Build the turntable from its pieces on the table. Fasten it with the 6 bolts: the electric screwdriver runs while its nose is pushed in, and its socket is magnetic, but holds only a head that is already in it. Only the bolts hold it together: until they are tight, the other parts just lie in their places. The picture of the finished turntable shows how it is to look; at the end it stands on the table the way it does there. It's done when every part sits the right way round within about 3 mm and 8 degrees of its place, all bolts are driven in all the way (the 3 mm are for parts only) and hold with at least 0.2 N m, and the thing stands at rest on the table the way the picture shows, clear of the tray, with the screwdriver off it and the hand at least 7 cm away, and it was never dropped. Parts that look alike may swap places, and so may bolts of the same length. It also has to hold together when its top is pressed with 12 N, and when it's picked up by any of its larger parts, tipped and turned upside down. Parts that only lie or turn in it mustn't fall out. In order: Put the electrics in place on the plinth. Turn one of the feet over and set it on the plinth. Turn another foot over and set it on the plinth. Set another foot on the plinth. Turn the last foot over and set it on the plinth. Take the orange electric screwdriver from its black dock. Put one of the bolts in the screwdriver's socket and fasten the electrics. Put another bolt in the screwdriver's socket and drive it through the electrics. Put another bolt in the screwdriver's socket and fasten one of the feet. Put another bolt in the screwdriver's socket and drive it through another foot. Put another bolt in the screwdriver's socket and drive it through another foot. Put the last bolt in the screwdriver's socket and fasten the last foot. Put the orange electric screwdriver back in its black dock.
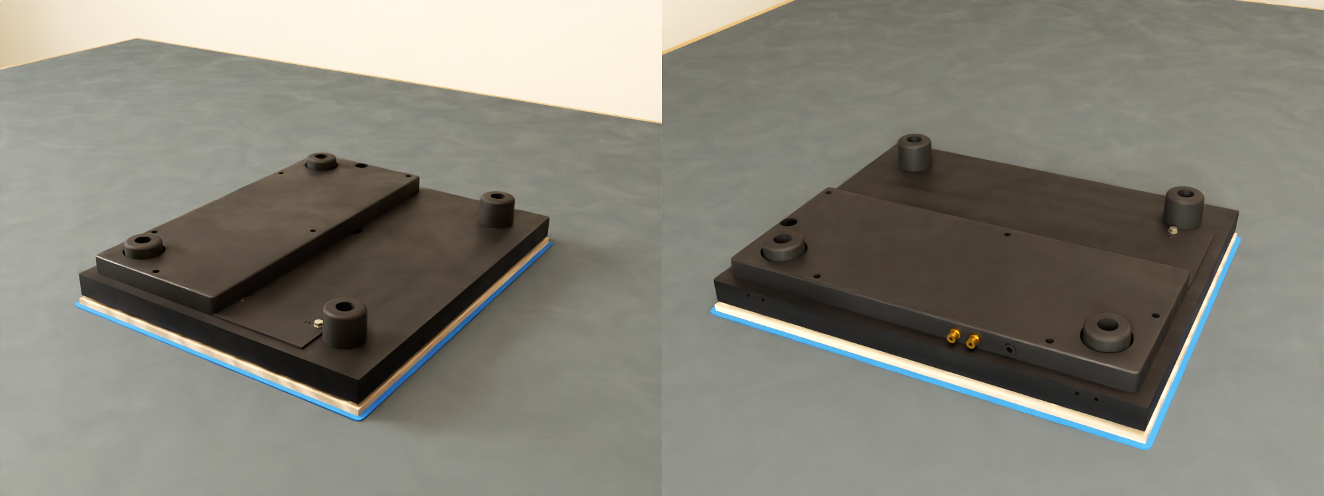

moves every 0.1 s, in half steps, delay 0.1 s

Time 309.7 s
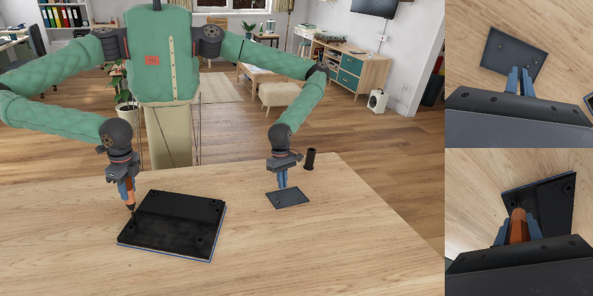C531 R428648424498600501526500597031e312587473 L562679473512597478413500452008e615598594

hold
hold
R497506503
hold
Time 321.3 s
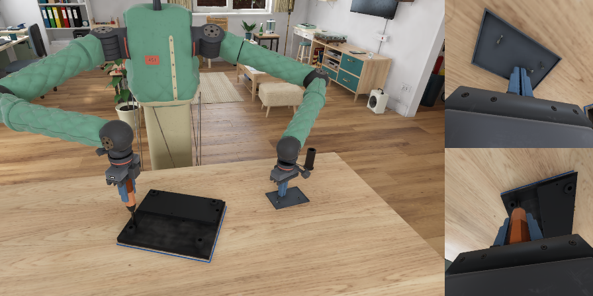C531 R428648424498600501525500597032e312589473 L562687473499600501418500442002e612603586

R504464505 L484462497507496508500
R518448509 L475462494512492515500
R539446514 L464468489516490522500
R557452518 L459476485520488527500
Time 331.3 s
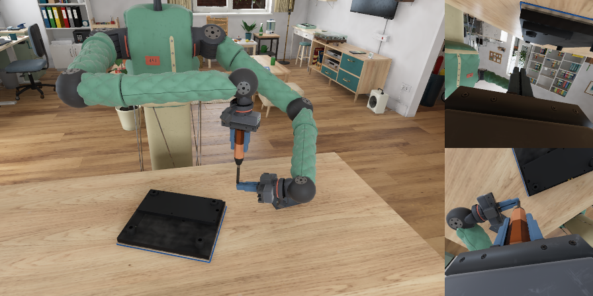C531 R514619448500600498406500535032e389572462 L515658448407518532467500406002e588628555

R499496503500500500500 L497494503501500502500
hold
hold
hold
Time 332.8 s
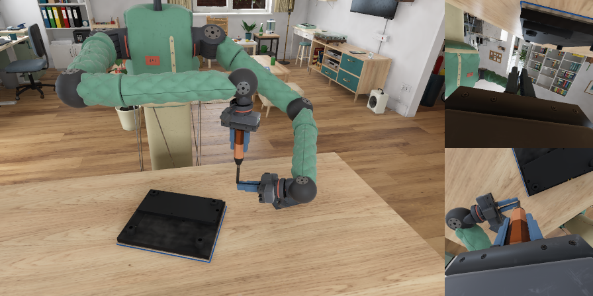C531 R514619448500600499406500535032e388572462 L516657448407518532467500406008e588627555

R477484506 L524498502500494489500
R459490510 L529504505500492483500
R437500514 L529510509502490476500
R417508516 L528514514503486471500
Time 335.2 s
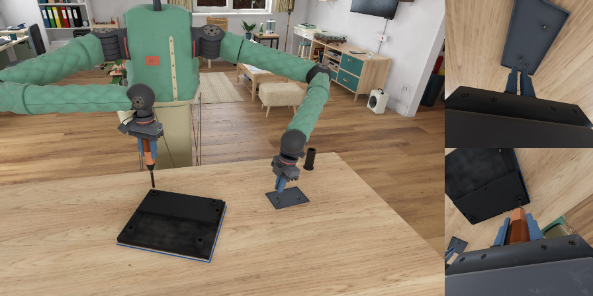C531 R436636463500600498406501535032e310583473 L558678469491600499545503411008e612597582

L514502510501492485500
L506500506500496489500
hold
L499498503
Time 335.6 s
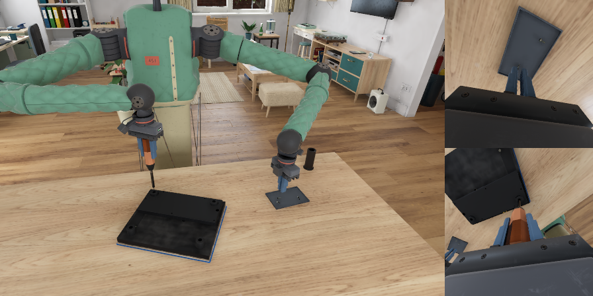C531 R436636463500600498406501535032e311583473 L560679470499600500548500412008e612596582

hold
hold
hold
hold
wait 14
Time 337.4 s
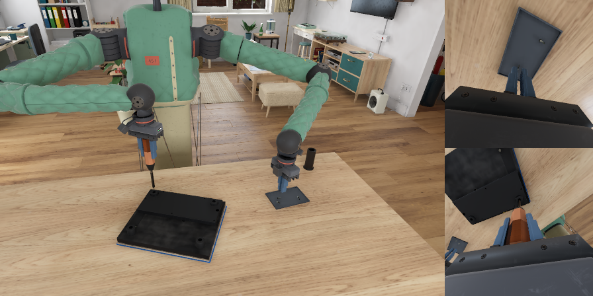C531 R436636463500600498406501535032e311583473 L560680470499600500548500412008e612596582

hold
hold
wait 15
R498496501
R498498501
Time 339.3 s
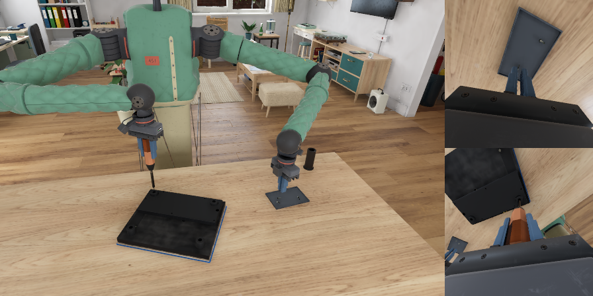C531 R436636463500600498406501535032e311583473 L560680470499600500548500412008e612596582

R496502501
R497506503
R498506505
R498506505
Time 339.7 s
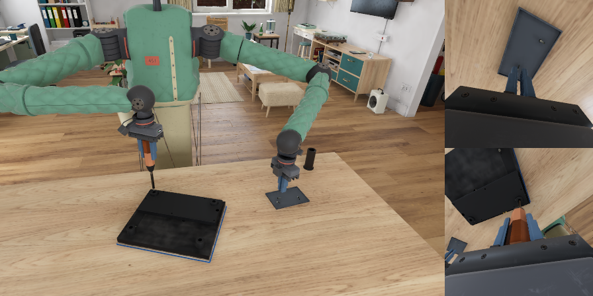C531 R436638463500600498406501535032e310584473 L560680470499600500548500412008e612596582

R497506503
R496506501
R496506501
R497504503
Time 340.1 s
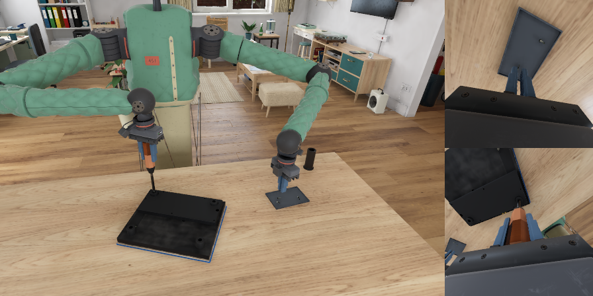C531 R436640463500600498406500535032e310585474 L560680470499600500548500412008e612596582

R497502503
R499500503
R499500503
R499500503
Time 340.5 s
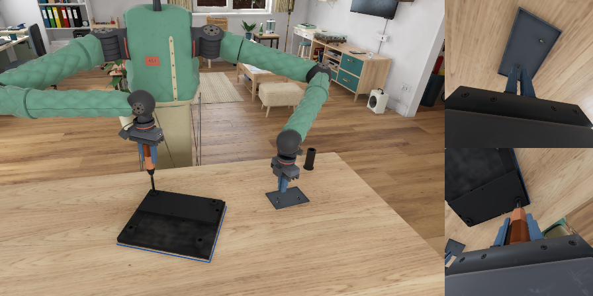C531 R436642464500600498406501535032e310586474 L560680470499600500548500412008e612596582

R498500501
R496500501
R497502503
R499502503
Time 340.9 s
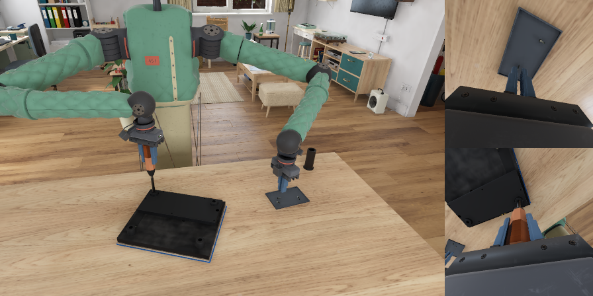C531 R436643463500600498406501535032e310587474 L560680470499600500548500412008e612596582

R498504501
R498504501
R496504501
R498504501
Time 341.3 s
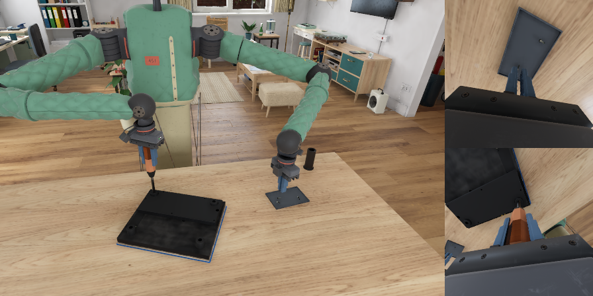C531 R436645463500600498406501535032e310587474 L560680470499600500548500412008e612596582

R498502501
R499500503
R497498503
hold
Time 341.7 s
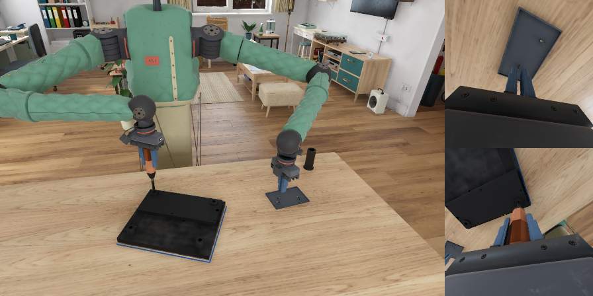C531 R436646463500600498406501535032e310588474 L560680470499600500548500412008e612596582

R498496501
hold
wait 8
R497500503
R497504503
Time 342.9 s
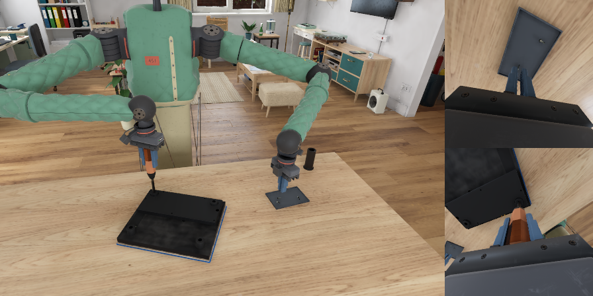C531 R436646463500600498406501535032e310588474 L560680470499600500548500412008e612596582

R496508501
R496508501
hold
hold
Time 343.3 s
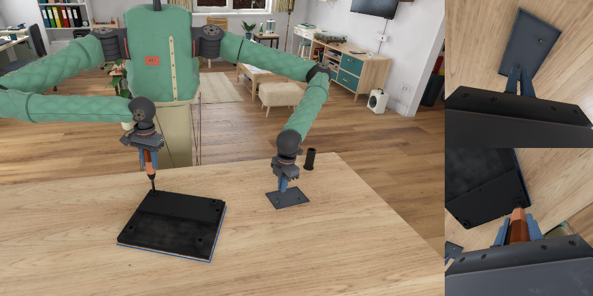C531 R436647463500600498406501535032e310589474 L560679470499600500548500412008e612596582

R498504501
hold
hold
R497504503
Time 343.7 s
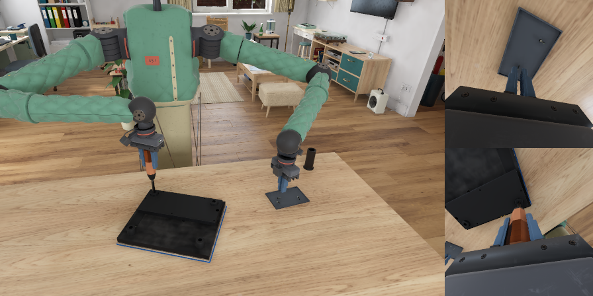C531 R436647463500600499406501535032e310589474 L560680470499600500548500412008e612597582

Re505522502
hold
R496506501
hold
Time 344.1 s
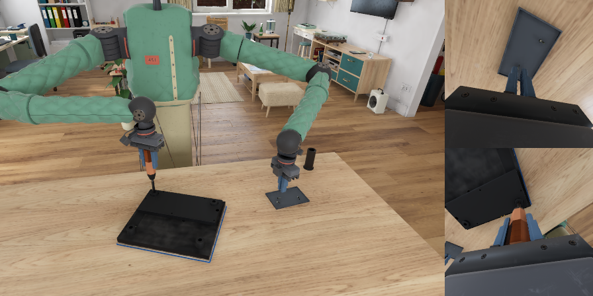C531 R436647463500600498406501535032e310591475 L560680470499600500548500412008e612596582

hold
hold
R499506503
hold
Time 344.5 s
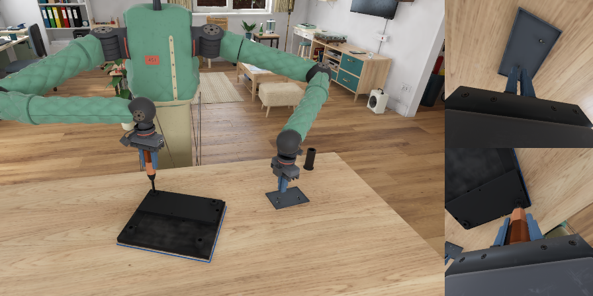C531 R436648463500600498406501535032e310591475 L560680470499600500548500412008e612596582

hold
R496506501
hold
hold
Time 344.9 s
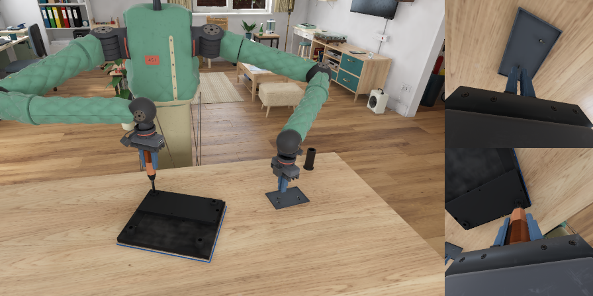C531 R436648463500600498406501535032e310591475 L560680470499600500548500412008e612596582

hold
hold
R496506501
hold
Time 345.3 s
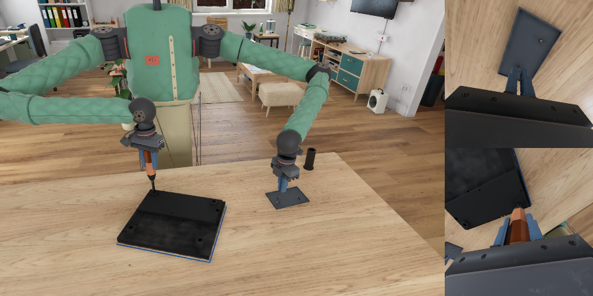C531 R436648463500600498406501535032e310591475 L560680470499600500548500412008e612596582

hold
R497506503
hold
hold
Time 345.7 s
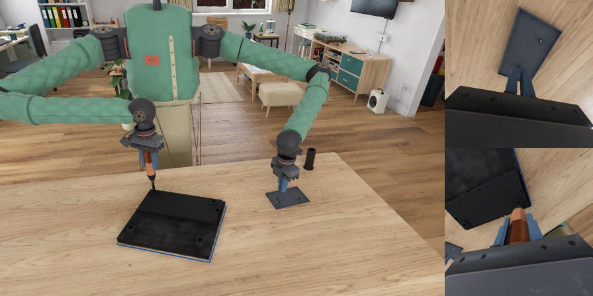C531 R436648463500600498406501535032e310591475 L560680470499600500548500412008e612596582

hold
R498506501
hold
hold
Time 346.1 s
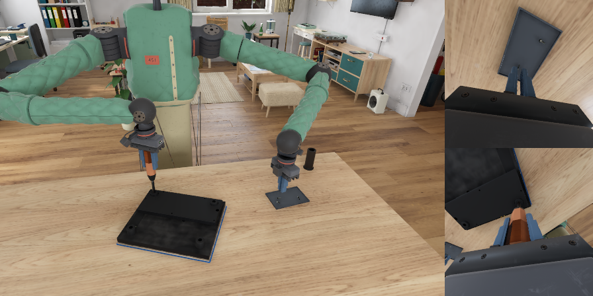C531 R436648463500600498406501535032e310591475 L560679470499600500548500412008e612596582

hold
R496506501
hold
hold
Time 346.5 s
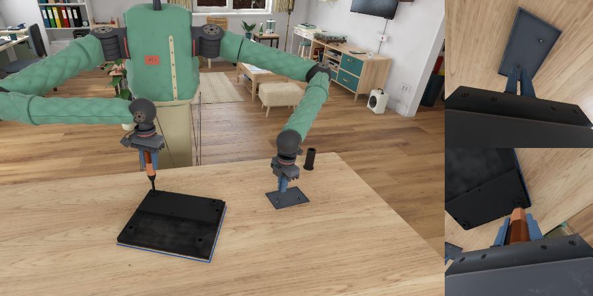C531 R436648463500600498406501535032e310591475 L560679470499600500548500412008e612596582

R497506503
hold
hold
R496506501
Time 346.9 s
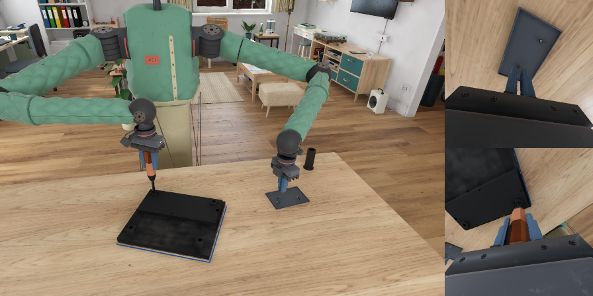C531 R436648463500600498406501535031e310592475 L560680470499600500548500412008e612596582

hold
hold
hold
hold
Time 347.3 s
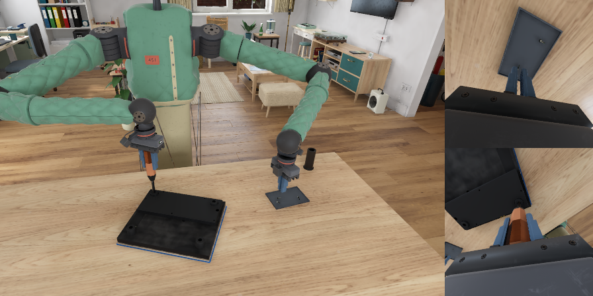C531 R436648463500600498406501535032e310592475 L560679470499600500548500412008e612596582

hold
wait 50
L498502501500504500500
L498508501500510500500
L498520501500516500500
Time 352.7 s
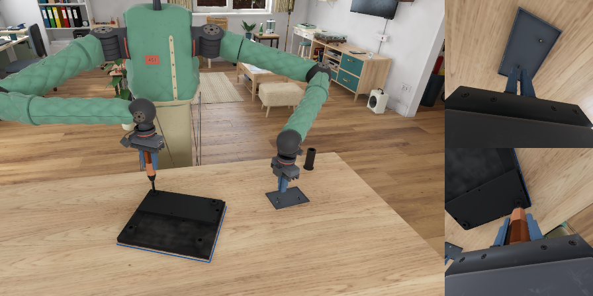C531 R436648463500600498406501535032e310592475 L560681470499600500545500411008e612597582

L498528501500520500500
L500528500500522500500
L500524500500520500500
L498516501
